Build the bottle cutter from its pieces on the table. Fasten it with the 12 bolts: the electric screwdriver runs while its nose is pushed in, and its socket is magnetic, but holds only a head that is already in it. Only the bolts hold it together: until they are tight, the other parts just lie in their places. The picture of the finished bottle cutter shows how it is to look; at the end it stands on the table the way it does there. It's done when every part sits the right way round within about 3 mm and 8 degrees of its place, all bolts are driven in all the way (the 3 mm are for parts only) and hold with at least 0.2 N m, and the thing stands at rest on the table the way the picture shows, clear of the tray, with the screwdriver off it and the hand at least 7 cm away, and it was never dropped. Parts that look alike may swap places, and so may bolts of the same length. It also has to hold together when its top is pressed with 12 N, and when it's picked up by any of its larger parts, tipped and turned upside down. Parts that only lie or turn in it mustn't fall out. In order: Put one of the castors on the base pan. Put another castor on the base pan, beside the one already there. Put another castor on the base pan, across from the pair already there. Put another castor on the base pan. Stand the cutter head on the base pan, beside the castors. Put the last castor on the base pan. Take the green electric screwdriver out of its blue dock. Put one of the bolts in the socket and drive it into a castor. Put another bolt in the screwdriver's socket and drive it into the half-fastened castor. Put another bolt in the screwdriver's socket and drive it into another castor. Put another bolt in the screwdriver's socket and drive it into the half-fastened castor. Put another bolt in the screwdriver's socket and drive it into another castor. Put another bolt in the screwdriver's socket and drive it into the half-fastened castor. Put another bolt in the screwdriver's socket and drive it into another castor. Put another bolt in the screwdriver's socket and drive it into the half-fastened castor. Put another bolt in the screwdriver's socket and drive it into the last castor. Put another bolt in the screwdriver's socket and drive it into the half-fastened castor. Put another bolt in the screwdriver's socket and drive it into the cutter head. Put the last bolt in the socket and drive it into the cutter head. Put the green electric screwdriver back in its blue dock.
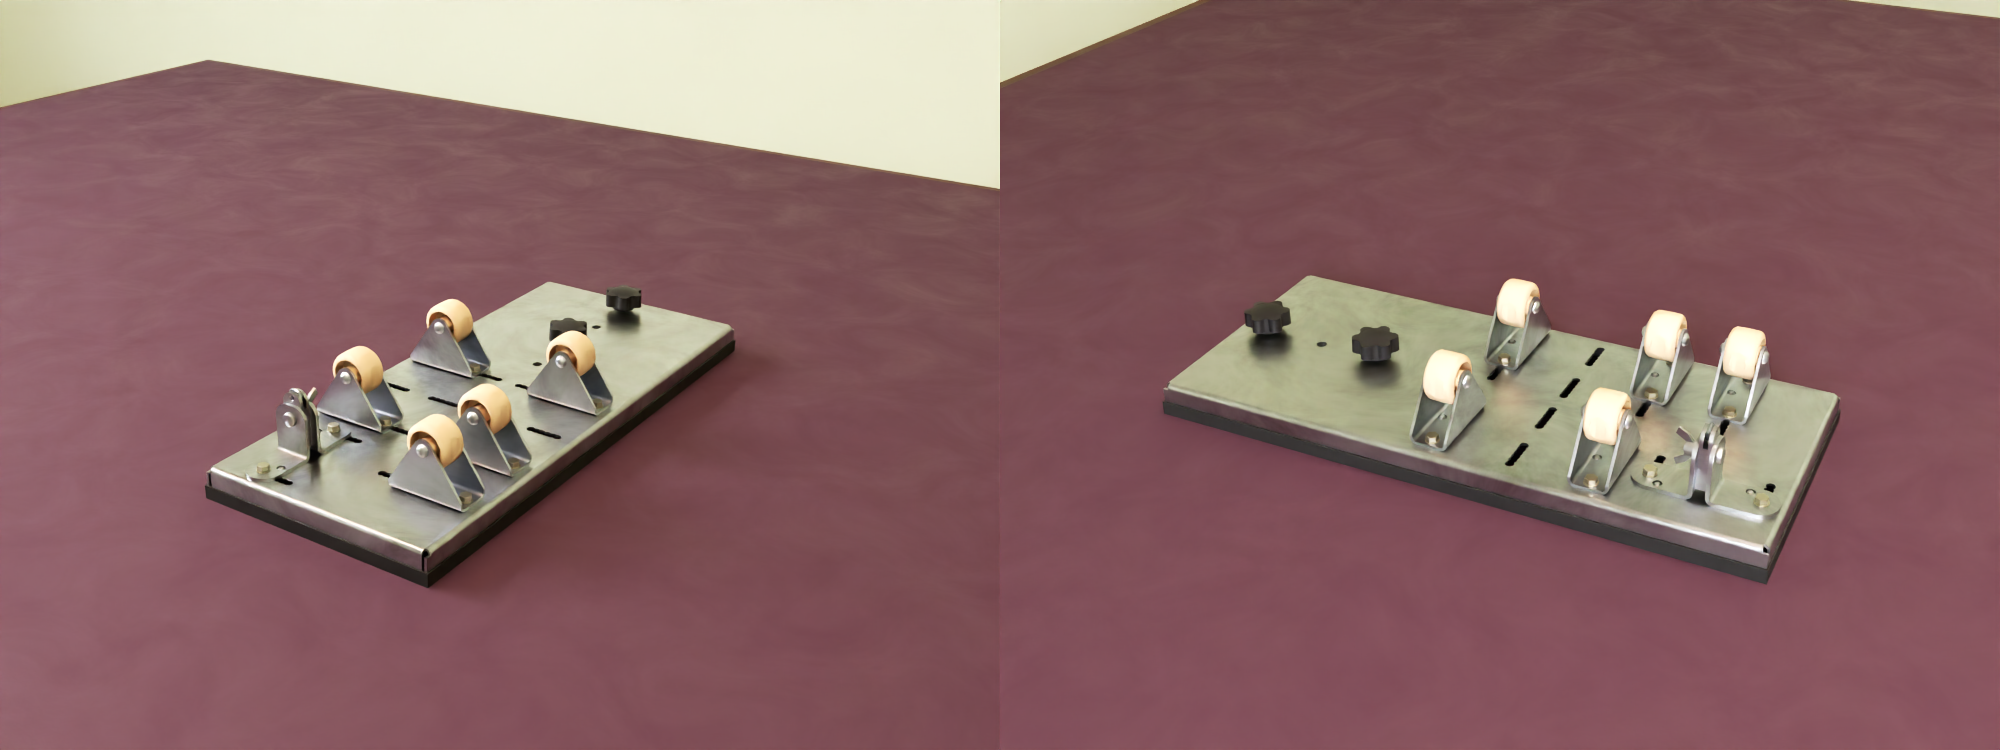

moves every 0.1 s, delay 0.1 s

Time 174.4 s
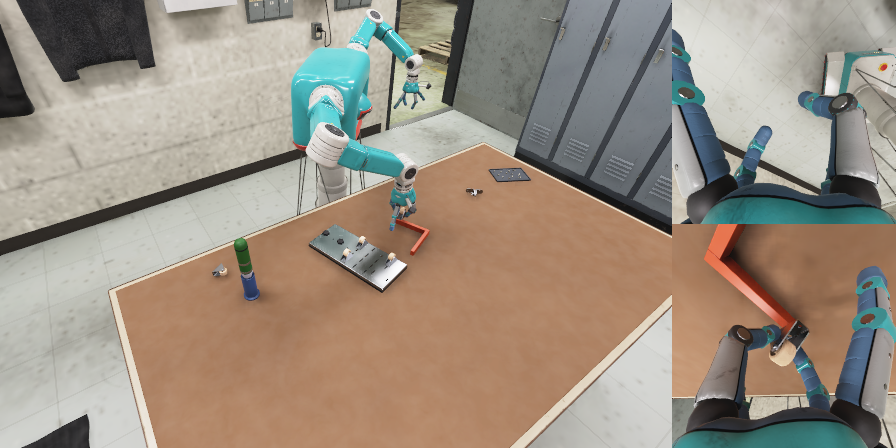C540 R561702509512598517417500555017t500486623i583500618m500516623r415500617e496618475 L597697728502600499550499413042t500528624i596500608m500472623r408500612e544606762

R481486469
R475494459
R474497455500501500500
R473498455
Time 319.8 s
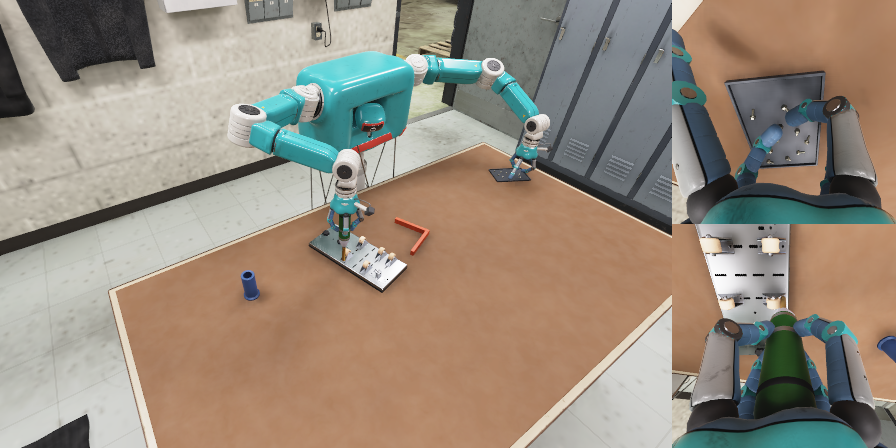C540 R508680462498600498400498494028t500479621i522500622m500519623r480500622e442608483 L699713594500600500569500428010t500511611i596500608m500488611r410500614e659628645

R499505501t501530480i457500461m506457464
Rt501530480m506457464
Rt501530480m506457464
Rt501530479m506457463
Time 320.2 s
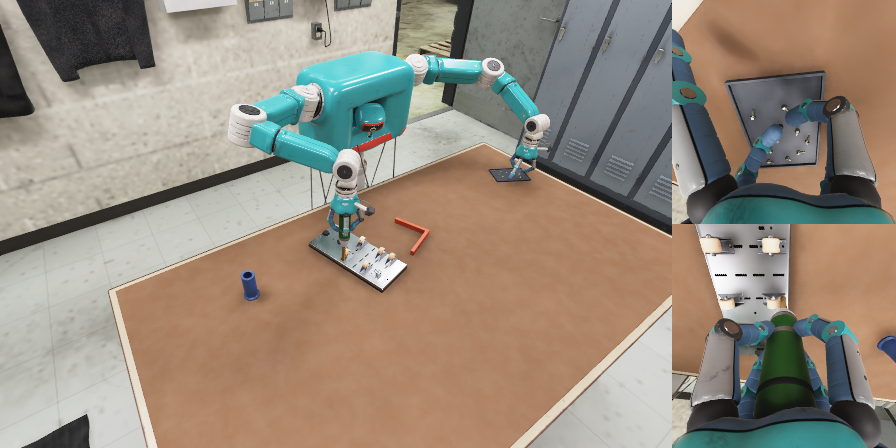C540 R508680462498600498400498494028t500479621i522500622m500519623r480500622e442608483 L699713594500600500569500428010t500511611i596500608m500488611r410500614e659628645

Rt501530479m506457463
Rt501530479m506457463
Rt501530479m506457463
Rt501530479m506457463
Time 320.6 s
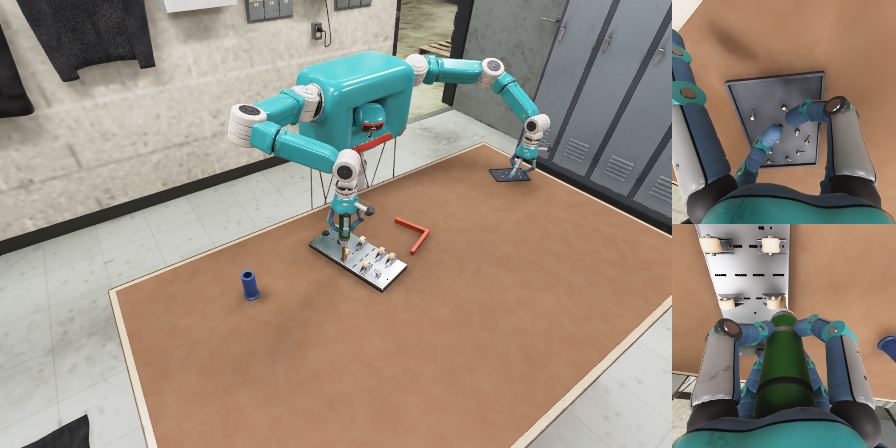C540 R508680462498600498400498494028t500479621i522500622m500519623r480500622e442608483 L699713594500600500569500428010t500511611i596500608m500488611r410500614e659628645

Rt501530479m506457463
R498505501t501530479m506457463
Rt501530479m506457463
Rt501530480m506457464
